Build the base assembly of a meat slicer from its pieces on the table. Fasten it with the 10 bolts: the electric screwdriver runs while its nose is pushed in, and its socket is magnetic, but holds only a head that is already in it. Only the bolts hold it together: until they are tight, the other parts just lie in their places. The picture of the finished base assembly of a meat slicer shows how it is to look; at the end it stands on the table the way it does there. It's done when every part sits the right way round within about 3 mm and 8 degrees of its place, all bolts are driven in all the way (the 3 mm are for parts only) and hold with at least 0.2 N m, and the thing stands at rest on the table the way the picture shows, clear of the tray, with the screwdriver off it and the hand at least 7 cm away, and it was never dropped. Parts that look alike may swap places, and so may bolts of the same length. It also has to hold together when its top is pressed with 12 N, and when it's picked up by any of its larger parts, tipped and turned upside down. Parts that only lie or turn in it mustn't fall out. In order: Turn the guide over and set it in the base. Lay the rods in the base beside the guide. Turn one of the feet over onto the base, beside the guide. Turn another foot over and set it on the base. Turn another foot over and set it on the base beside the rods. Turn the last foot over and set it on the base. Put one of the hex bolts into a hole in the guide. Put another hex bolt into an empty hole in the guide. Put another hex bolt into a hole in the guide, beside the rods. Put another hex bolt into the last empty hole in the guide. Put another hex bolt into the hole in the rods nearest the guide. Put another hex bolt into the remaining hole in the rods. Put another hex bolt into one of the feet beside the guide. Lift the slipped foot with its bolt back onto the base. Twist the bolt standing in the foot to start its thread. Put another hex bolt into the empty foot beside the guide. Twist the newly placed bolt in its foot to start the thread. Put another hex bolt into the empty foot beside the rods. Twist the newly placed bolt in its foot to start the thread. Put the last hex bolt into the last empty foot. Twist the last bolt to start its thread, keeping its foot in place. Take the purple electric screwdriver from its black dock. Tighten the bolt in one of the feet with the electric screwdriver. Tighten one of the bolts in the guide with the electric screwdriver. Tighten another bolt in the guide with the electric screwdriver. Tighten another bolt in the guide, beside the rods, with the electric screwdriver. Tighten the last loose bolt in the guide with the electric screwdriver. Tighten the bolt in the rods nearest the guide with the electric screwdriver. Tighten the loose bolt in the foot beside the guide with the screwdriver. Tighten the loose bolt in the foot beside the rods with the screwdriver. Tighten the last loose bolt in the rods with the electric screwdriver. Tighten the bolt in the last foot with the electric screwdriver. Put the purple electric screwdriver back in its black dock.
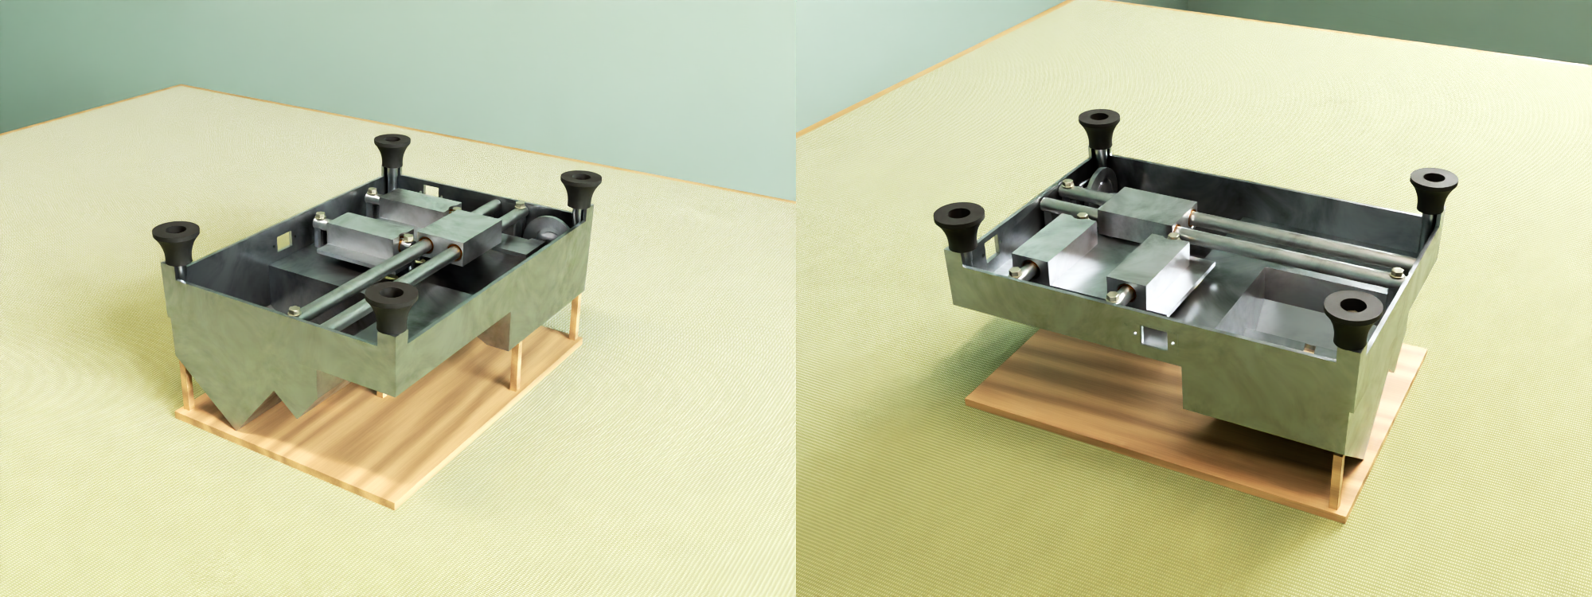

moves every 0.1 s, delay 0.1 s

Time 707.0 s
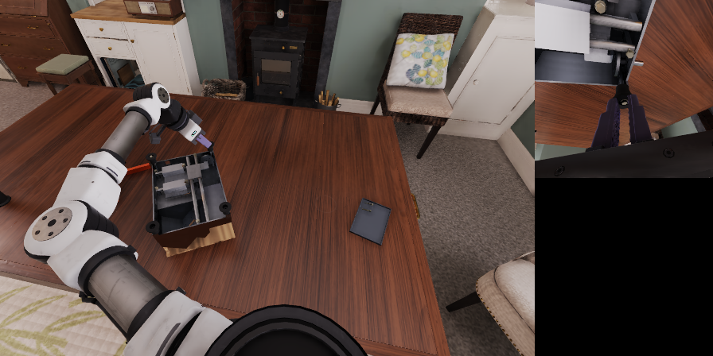C548 R452631406536587533433500574012e429585297 E511548

hold
hold
hold
hold
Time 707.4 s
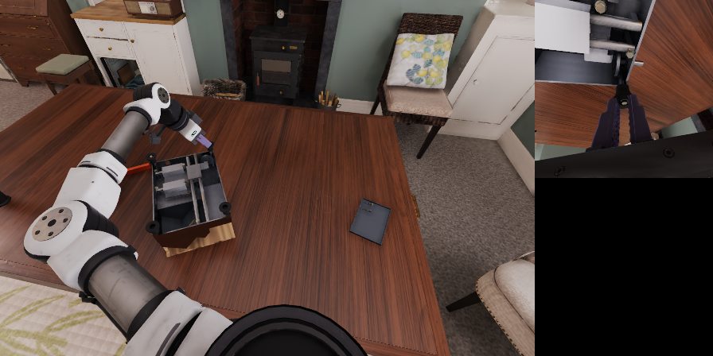C548 R452631406536587533433500574012e429585297 E511548

hold
hold
hold
hold
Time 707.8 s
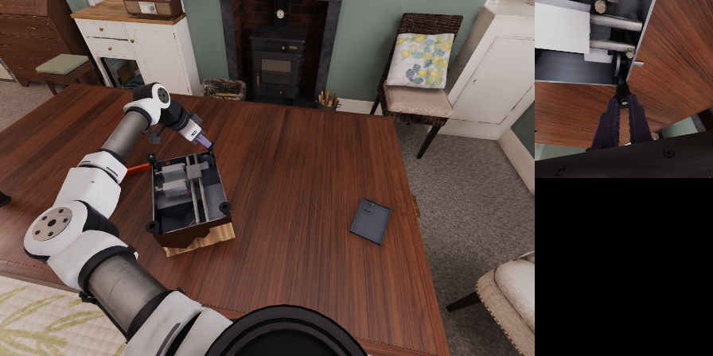C548 R452631406536587533433500574012e429585297 E511548

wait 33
R500499500
R499496500
R498492499
R498490498499499502488
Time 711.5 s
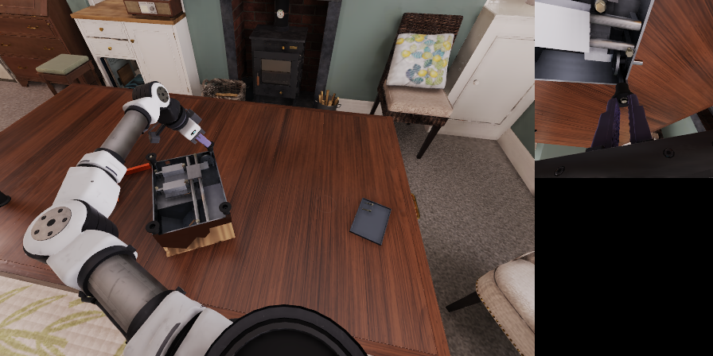C548 R452629406536587533433500574012e429584297 E511548

R499491499496498505500
R501493501492496508500
R503499502487494512500
R504504503483492516500
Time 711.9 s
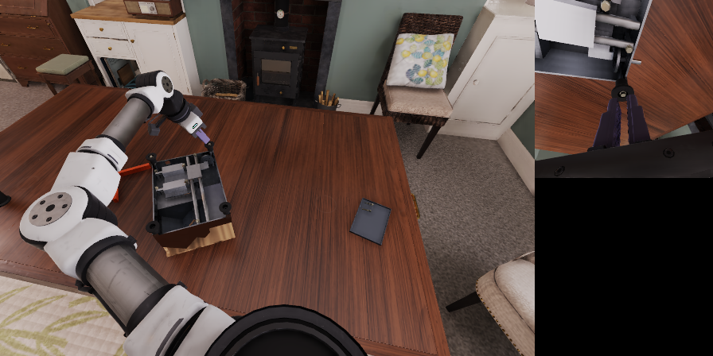C548 R452627406524594524429500570000e432576303 E511548

R503505503483492516500
R503504503484493514500
R501503501488495510500
R501502500493497506500
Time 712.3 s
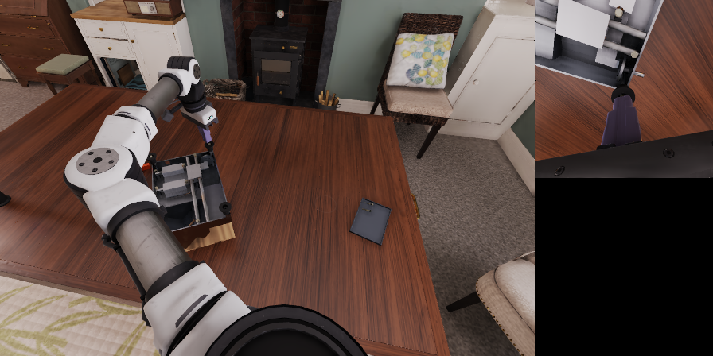C548 R453628407503600504422500562000e444570316 E511548

R500500500497498503500
hold
hold
R500501500
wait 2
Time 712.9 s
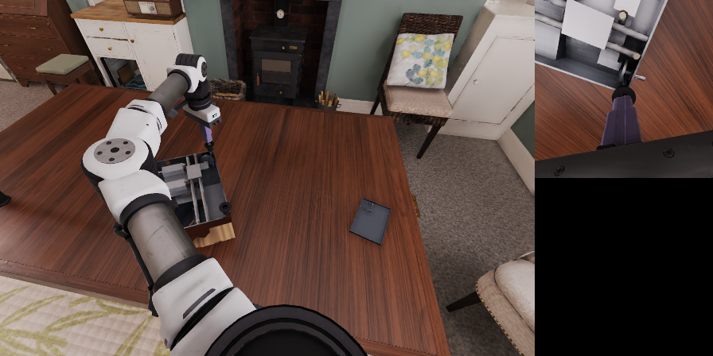C548 R453629407500600501421500561000e446570317 E511548

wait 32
R500501500
R500503500
R500505500
R500507500
R501507500
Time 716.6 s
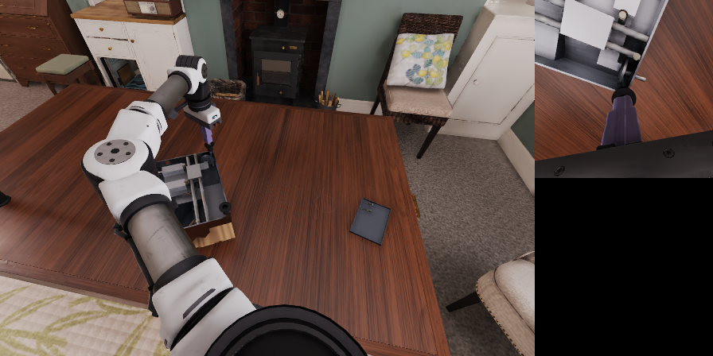C548 R453630407500600501421500561000e446571317 E511548

R500506500
hold
R500502500
R500503500
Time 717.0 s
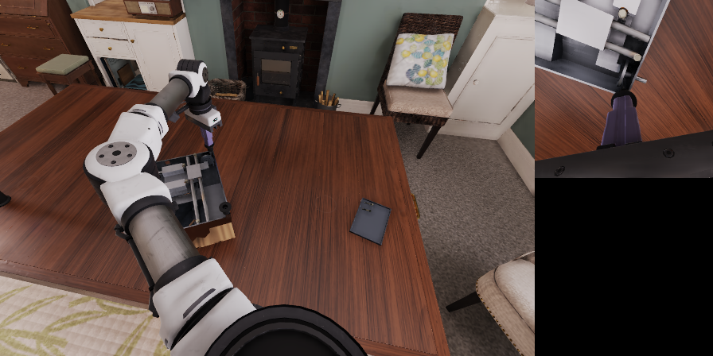C548 R453632407500600501421500561000e446571318 E511548

hold
hold
hold
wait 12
R500503500499505500500
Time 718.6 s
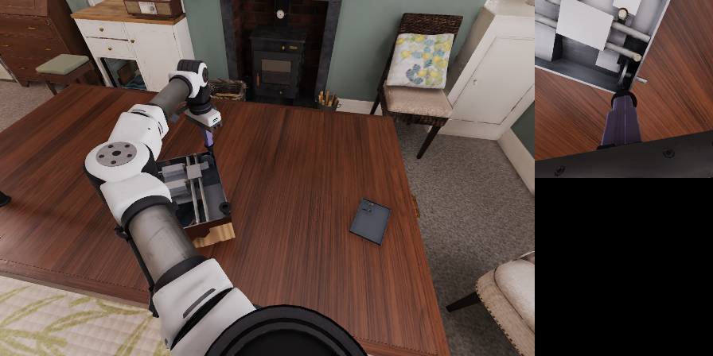C548 R453632407500600501421500561000e446571318 E511548

R500503500499514500500
R500502500500527500500
R501502500500541500500
R501502500500549500500
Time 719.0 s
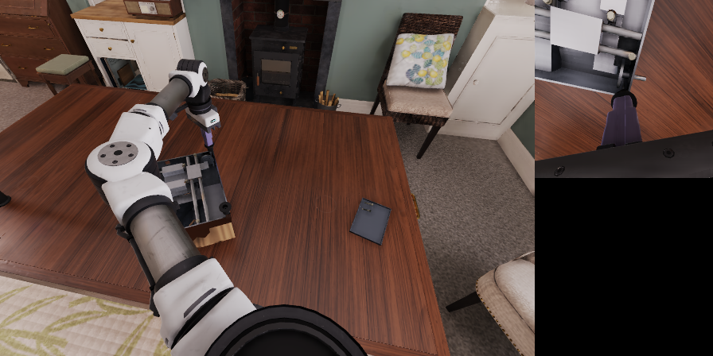C548 R453632407500600500449500586000e446571318 E511548

R501502501500553500500
R500502501500554500500
R500502500500554500500
R501502500500553500500
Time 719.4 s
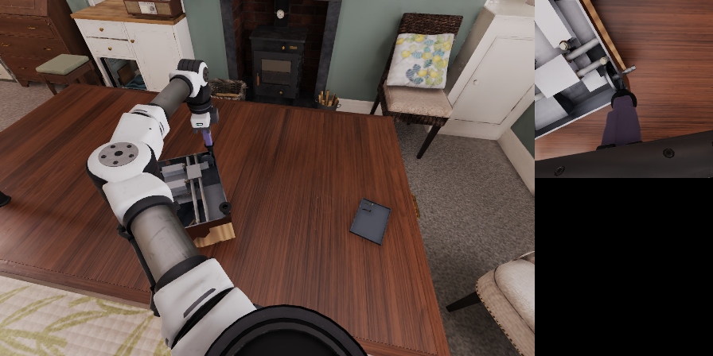C548 R453632408501600500523500597000e446572318 E511548

R501502500500553500500
R500502500500554500500
R500502500500554500500
R501502500500554500500
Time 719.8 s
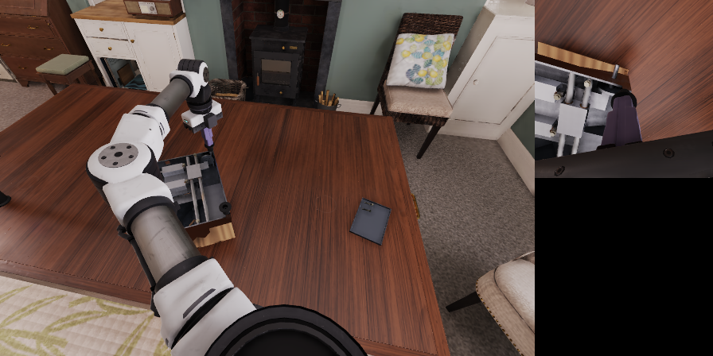C548 R453632408500600500579500561000e446572318 E511548

R501502500500554500500
R500502500500554500500
R500502500500553500500
R500502500499553500500
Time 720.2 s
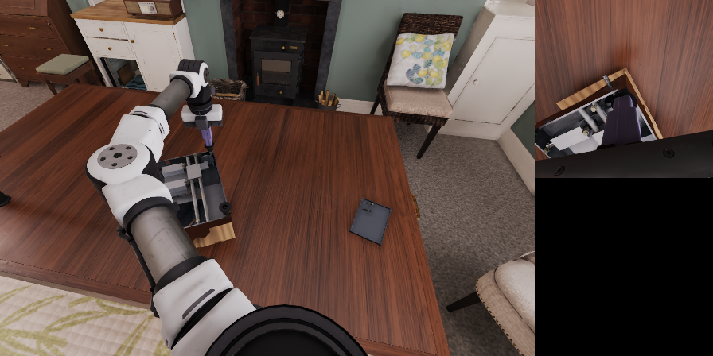C548 R453632408500600500597500478000e446573318 E511548

R500502500499554500500
R501502500500554500500
R500502500500553500500
R500502500499553500500
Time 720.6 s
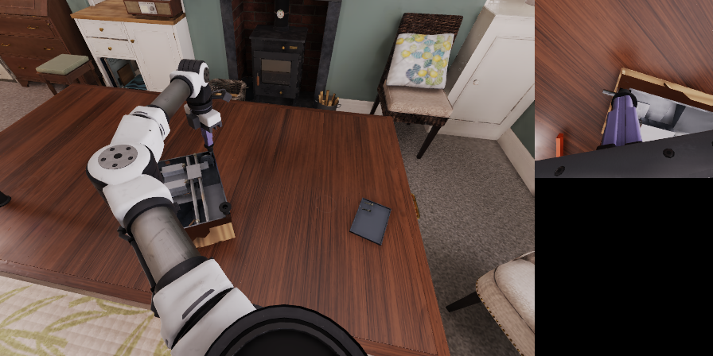C548 R454632408499600500561500421000e446573318 E511548

R500502500499554500500
R500502500500554500500
R499502500500554500500
R499502500500553500500
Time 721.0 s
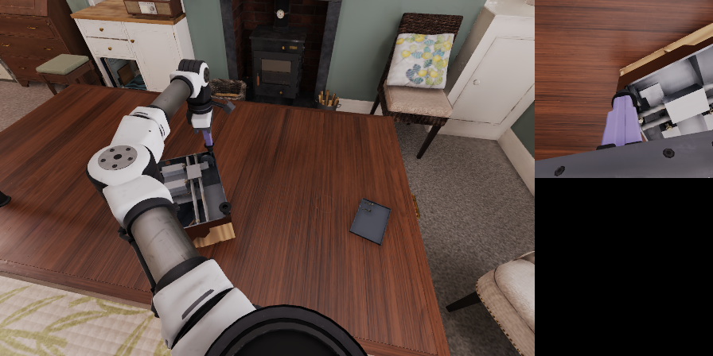C548 R454632408499600500488500401000e446573318 E511548

R499502500500553500500
R499502500500554500500
R500502500500554500500
R500502500500548500500
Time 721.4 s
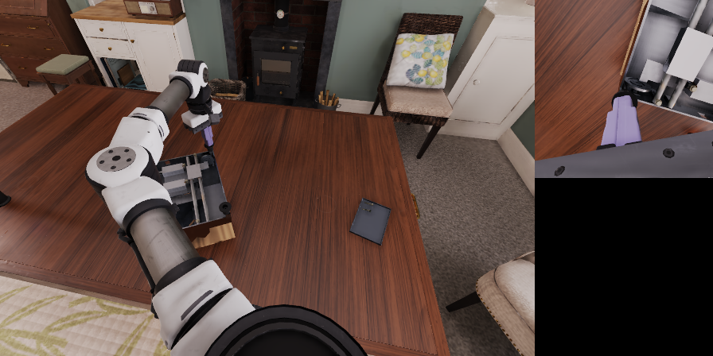C548 R454632408500600501421500438000e446574317 E511548

R500502500500537501500
R499502500500524501500
R499502501500511500500
hold
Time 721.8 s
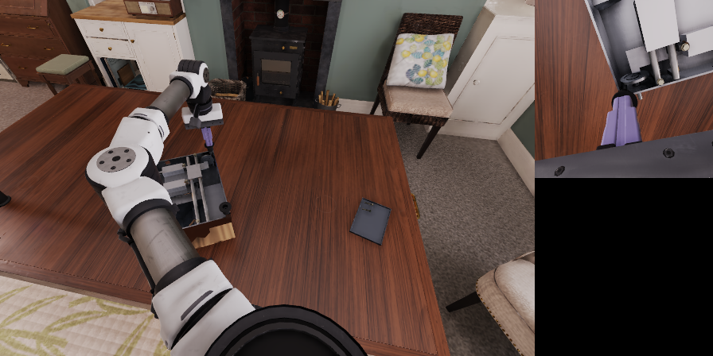C548 R454632407500600501402500481000e446574318 E511548

hold
R500502500
hold
hold
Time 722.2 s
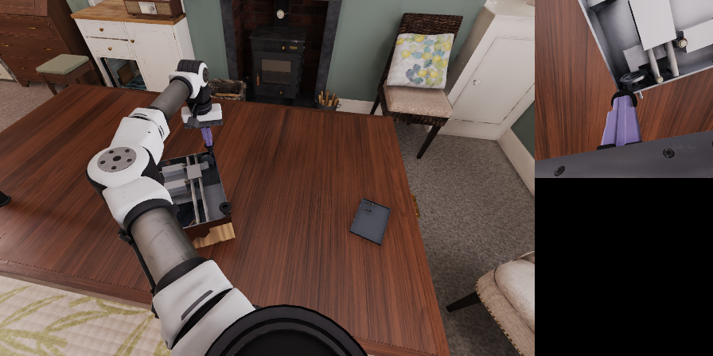C548 R454632408500600501402500482000e446574317 E511548

hold
hold
hold
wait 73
R501499500
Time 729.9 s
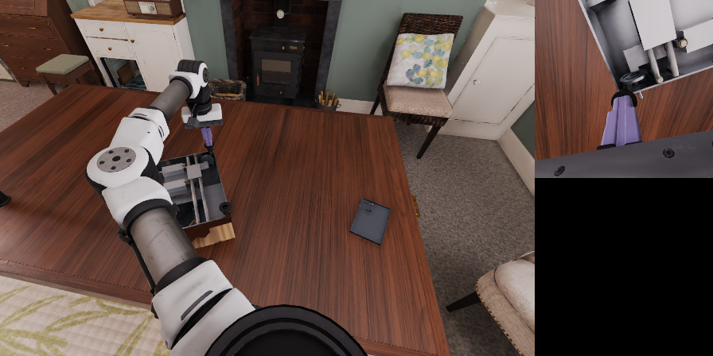C548 R454632408500600501402500482000e446574317 E511548

R502496500499499500514
R508492498498494500513
R516491494497487500500
R526493491495479500500
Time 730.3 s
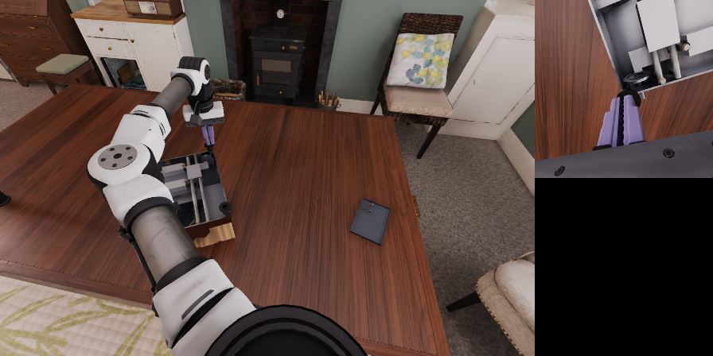C548 R457629406500600498404499472014e446572318 E511548

R534497489493472499500
R539499488493468498500
R540499486493467497500
R542499486493466496500e502507502
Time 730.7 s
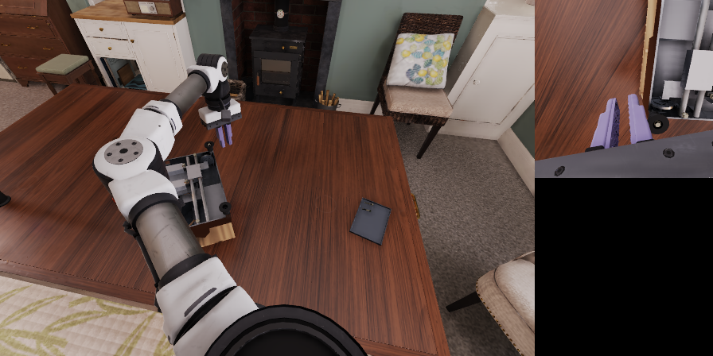C548 R473628401505599490425497434013e448572320 E511548

R544500487493466495500
R545502488494466494500
R544501489495466493500
R543501488496466493500
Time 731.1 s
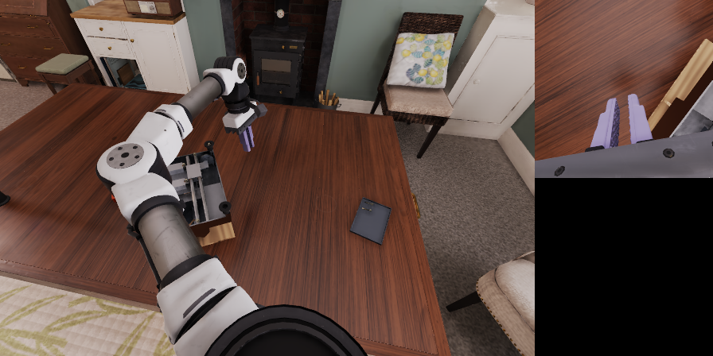C548 R492628396519597487466494406013e448575319 E511548

R543500488497467492500
R543501489497467492500
R543501490498466492500
R543501491500466492500
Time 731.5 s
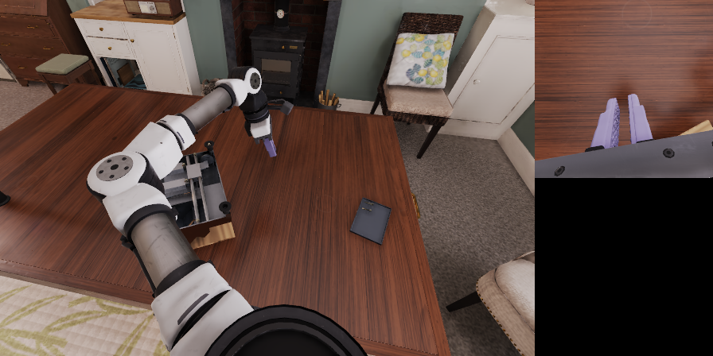C548 R513628391535594499520491402013e444578316 E511548

R542500491501466491500
R541501491502466491500
R541504492503467492500e495502495
R541509493504467493500
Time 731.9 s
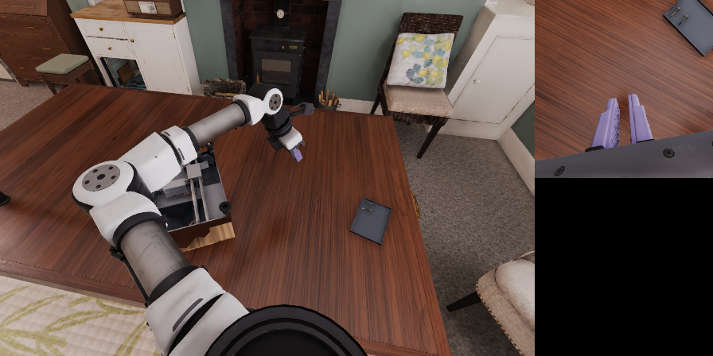C548 R528628388541589519558490419013e440577313 E511548

R542514492504466493500e506500506
R541515492505466493500e513502512
R539518492506466494500e521511518
R538518493507466496500e531520524
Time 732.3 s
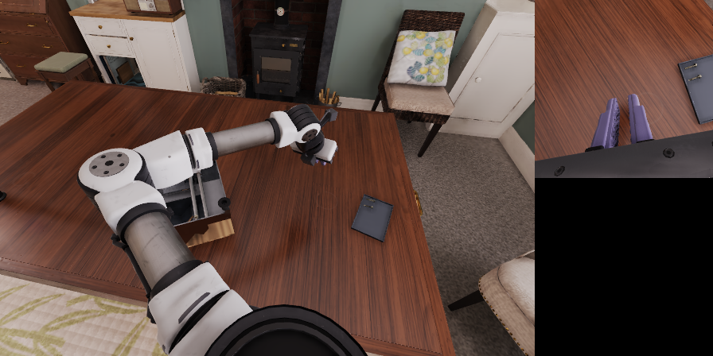C548 R545629385533584544589488456013e446573318 E511548

R538517493508465496500e542525529
R538517491508465497500e553527530
R537518490508466498500e565527529
R537519490508466500500e576524525
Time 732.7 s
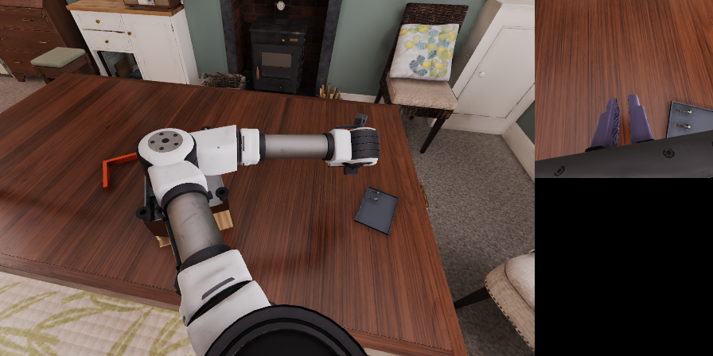C548 R561626381509576564599486502013e467574331 E511548

R536520490508465501500e586509520
R536519489508465502500e593493513
R535517488508466504500e597487504
R535516486507466505500e597490495
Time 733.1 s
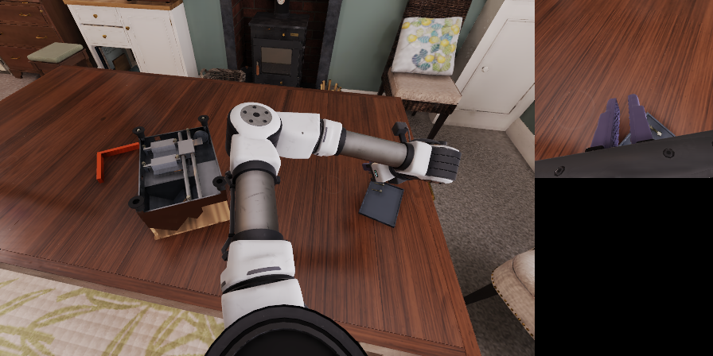C548 R577625376473568568587486548013e505564339 E511548

R534516485506466505500e596494486
R533516485506468505500e590498477
R531515486505472505500e578511469
R523510489503480503500e554515471
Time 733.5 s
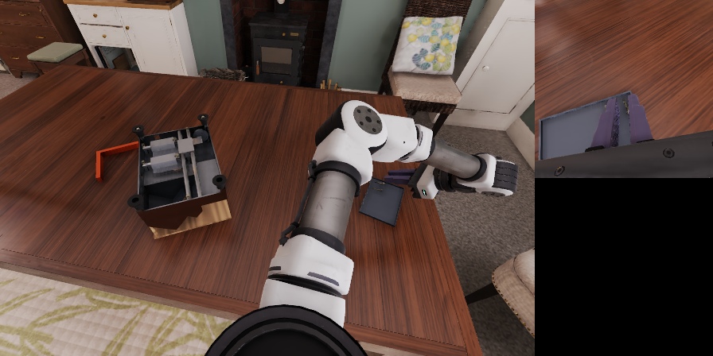C548 R591631370439559553557486581013e543564330 E511548

R514506493501488502500e531512478
R505501497
R502500499500499500500
hold
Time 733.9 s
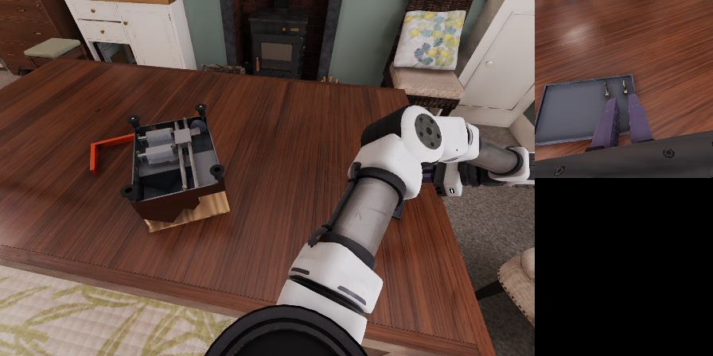C548 R594626368432557546547486587013e552561325 E511548

R500502500
hold
hold
hold
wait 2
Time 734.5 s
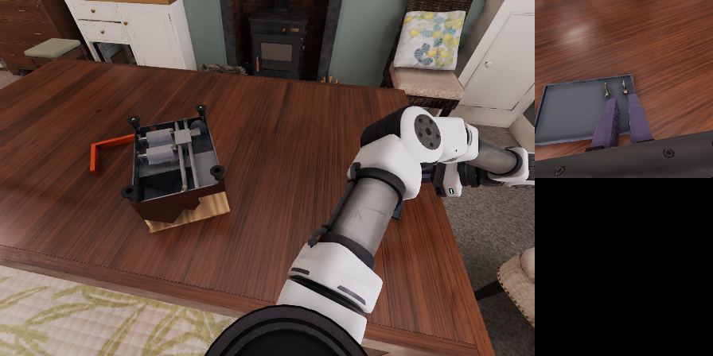C548 R594626368432557546548486587013e552561325 E511548

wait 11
R499500501
R497501502
R494503504500499500500
R490506508
R488508510500499500500
